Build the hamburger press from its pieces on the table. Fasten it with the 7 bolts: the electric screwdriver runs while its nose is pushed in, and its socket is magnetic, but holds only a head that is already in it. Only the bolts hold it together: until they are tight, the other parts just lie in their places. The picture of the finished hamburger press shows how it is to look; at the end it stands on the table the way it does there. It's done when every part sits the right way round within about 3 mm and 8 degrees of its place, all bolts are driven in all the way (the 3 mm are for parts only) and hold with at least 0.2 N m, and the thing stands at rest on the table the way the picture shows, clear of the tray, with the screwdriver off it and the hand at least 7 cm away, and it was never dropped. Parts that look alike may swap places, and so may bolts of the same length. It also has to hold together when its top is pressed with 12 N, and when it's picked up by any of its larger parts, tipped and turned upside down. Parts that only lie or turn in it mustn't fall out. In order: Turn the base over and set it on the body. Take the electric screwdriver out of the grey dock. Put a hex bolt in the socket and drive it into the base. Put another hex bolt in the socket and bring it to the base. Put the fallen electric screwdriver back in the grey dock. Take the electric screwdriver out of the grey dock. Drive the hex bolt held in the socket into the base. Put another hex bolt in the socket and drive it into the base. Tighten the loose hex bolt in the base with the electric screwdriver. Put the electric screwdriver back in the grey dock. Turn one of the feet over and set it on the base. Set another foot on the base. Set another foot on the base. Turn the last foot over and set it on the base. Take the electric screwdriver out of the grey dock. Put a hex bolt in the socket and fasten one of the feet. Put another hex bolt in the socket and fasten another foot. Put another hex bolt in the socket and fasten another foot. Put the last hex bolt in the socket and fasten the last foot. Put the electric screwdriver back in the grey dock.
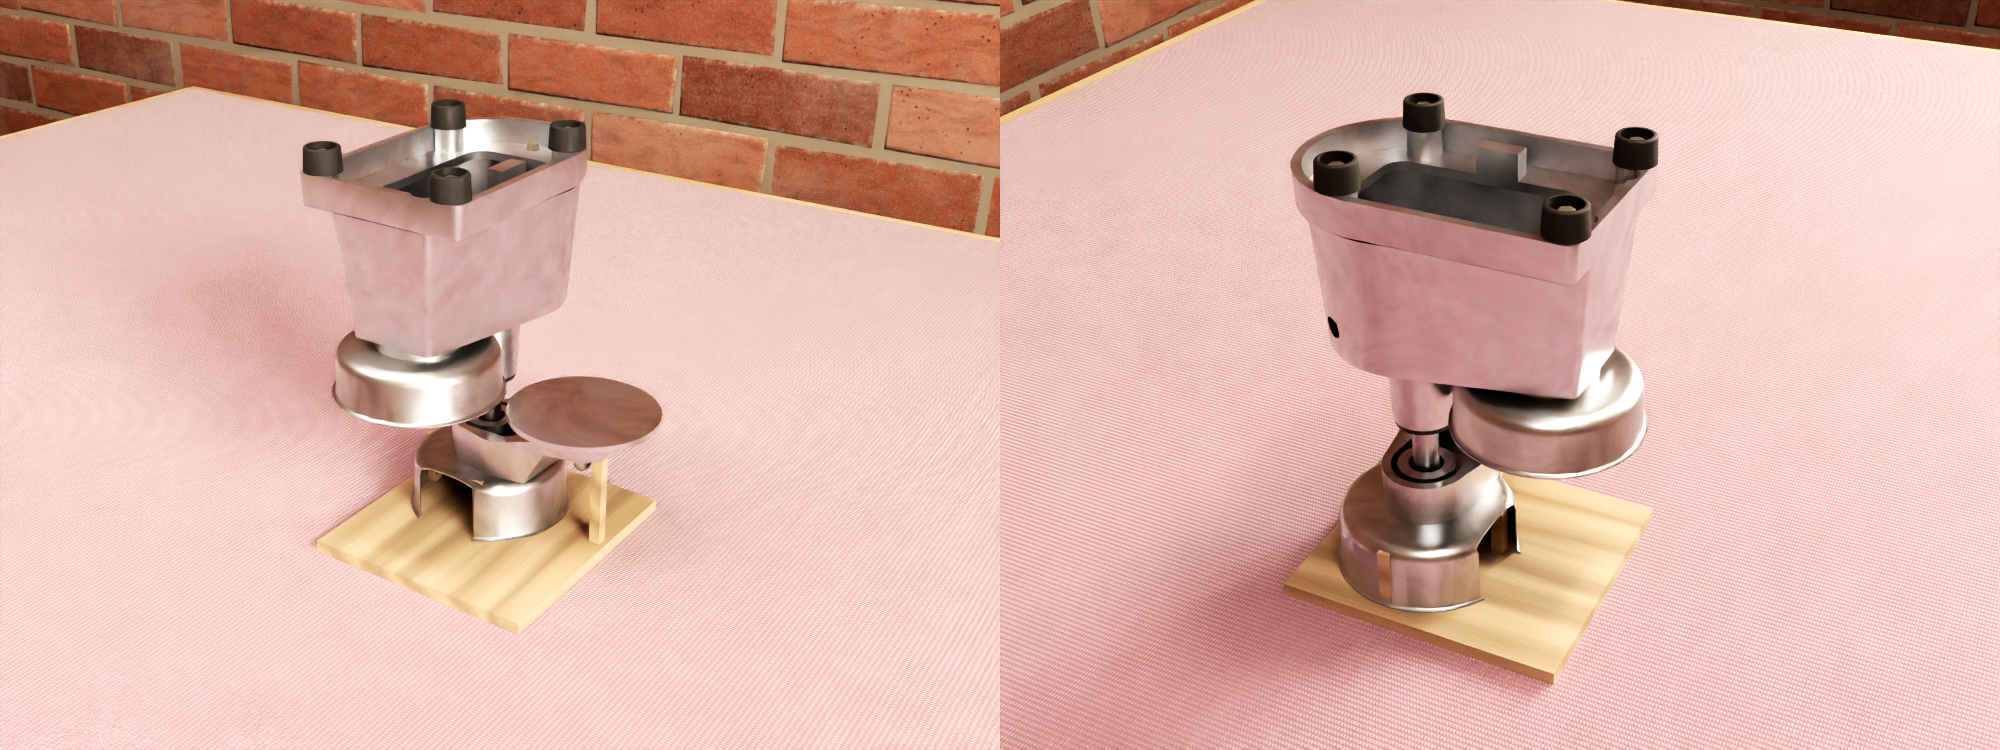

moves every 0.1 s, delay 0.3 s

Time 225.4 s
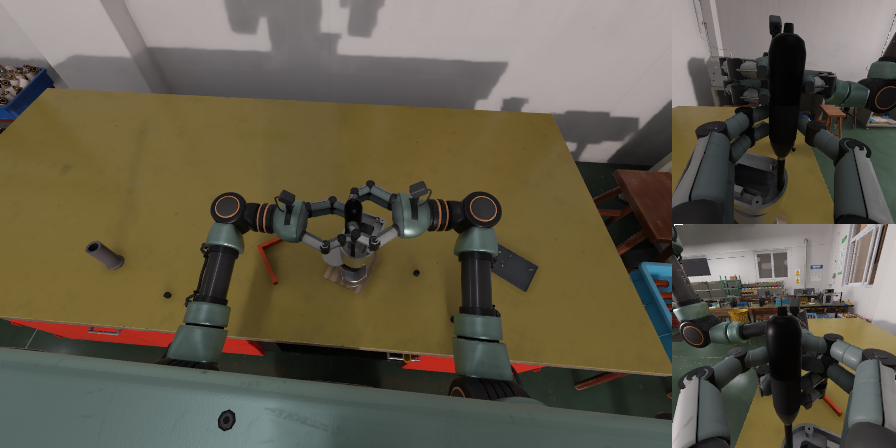C558 R503615325400499500500499600026t500479628i512522630m488522630e554630249 L505624327599501486486501401026t500521645i512478646m488478647e440631256

hold
R501501500m500490497
hold
hold
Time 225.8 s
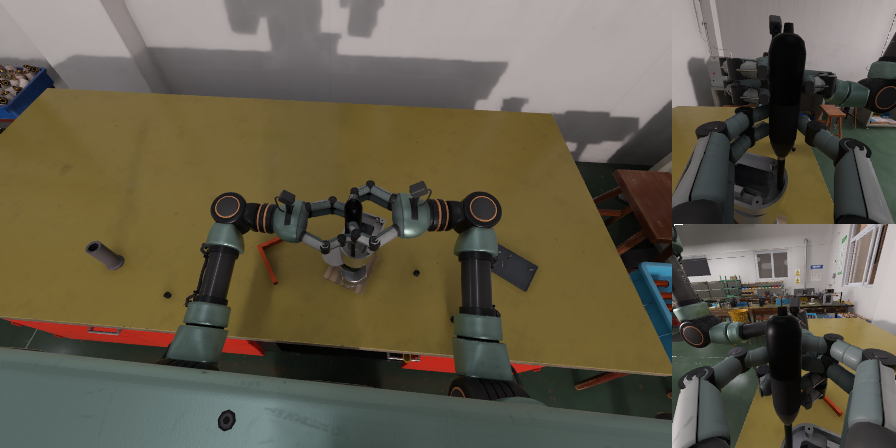C558 R503615325400499500500499600026t500479628i512522630m488522630e554630249 L505624327599500486486501401026t500521645i512478646m488478647e440631256

L499501499
R500501499
hold
hold
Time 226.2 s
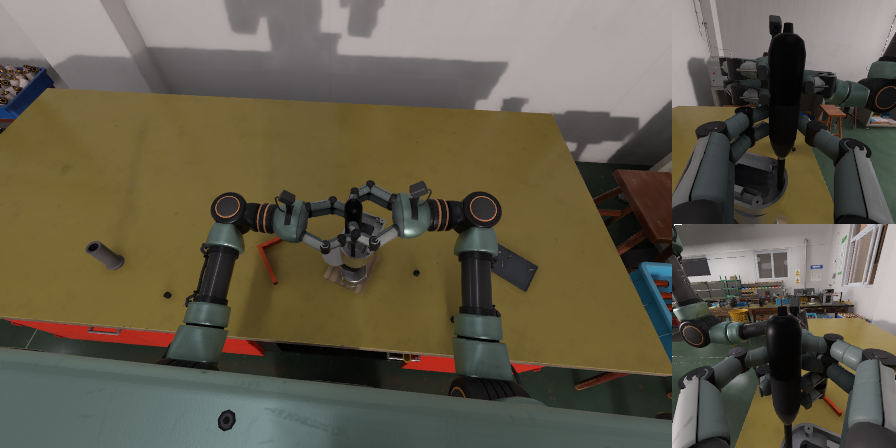C558 R503615325400499500500499600026t500479628i512522630m488522630e554630249 L505625327599501487487501401026t500521645i512478646m488478647e440631256

hold
L499502500
hold
R501501500 L499501500
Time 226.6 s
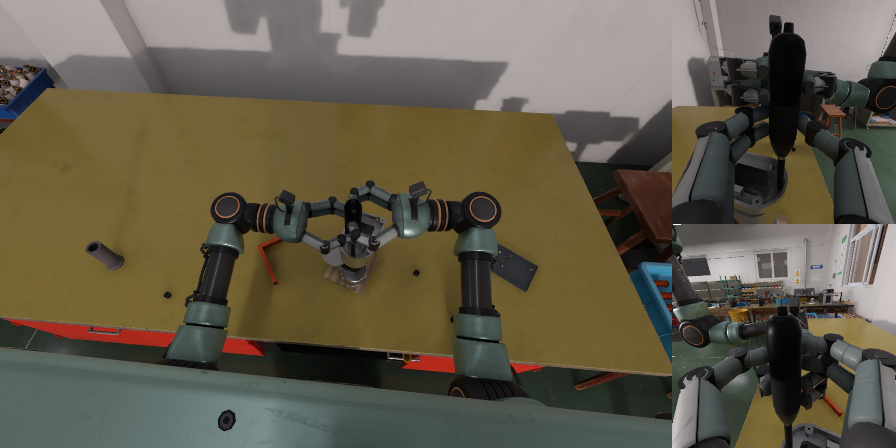C558 R503615325400499500500499600026t500479628i512522630m488522630e554630249 L505625327599501487487501401026t500521645i512478646m488478647e440631256

hold
hold
L499501499
hold
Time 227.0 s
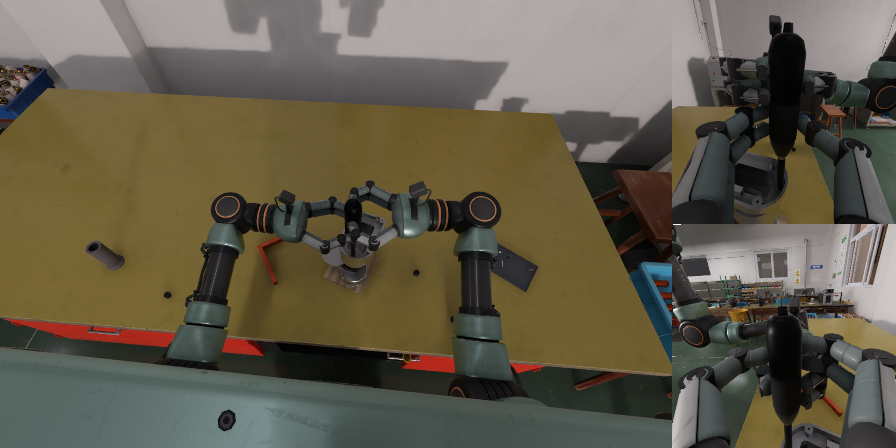C558 R503615325400499500500499600026t500479628i512522630m488522630e554630249 L505625327599500486486501401026t500521645i512478646m488478647e440631256

hold
hold
hold
hold
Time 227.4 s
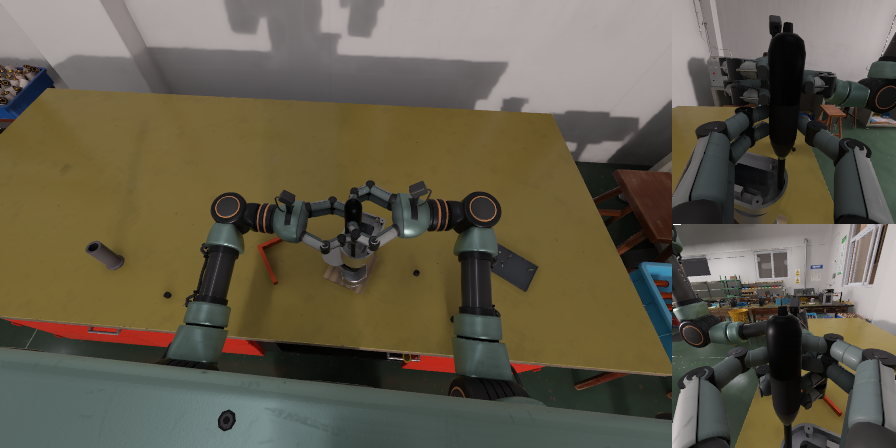C558 R503615325400499500500499600026t500479628i512522630m488522630e554630249 L505625327599500487487501401026t500521645i512478646m488478647e440631256

hold
hold
hold
hold
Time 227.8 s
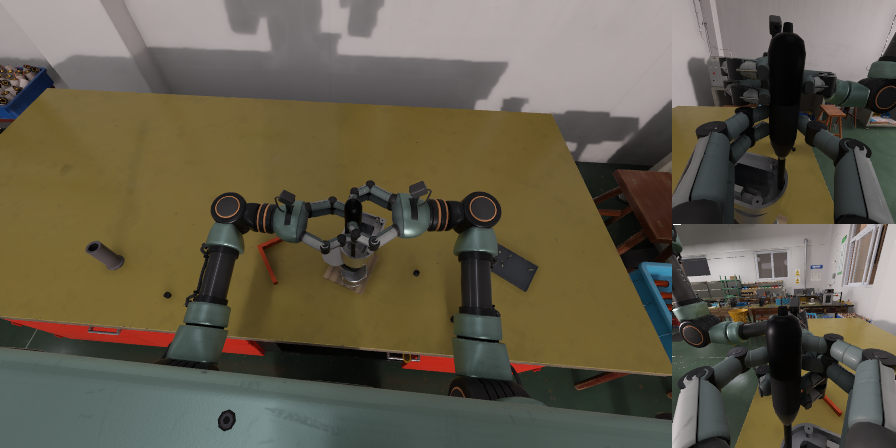C558 R503615325400499500500499600026t500479628i512522630m488522630e554630249 L505625327599500487487501401026t500521645i512478646m488478647e440631256

hold
hold
hold
hold
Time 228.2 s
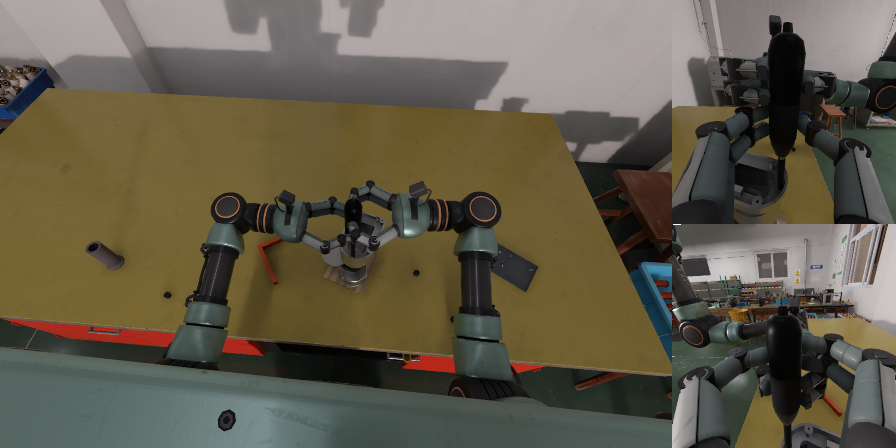C558 R503615325400499500500499600026t500479628i512522630m488522630e554630249 L505625327599500487487501401026t500521645i512478646m488478647e440631256

hold
hold
hold
hold
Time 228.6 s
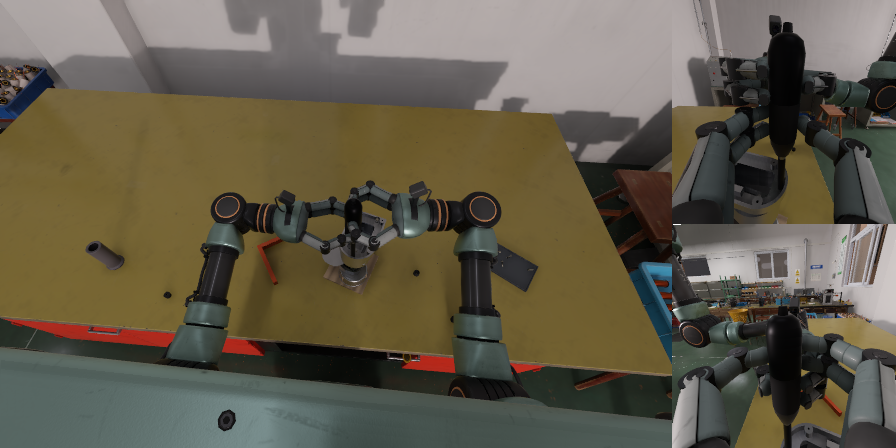C558 R503615325400499500500499600026t500479628i512522630m488522630e554630249 L505625327599500487487501401026t500521645i512478646m488478647e440631256

hold
hold
hold
Rm500490496
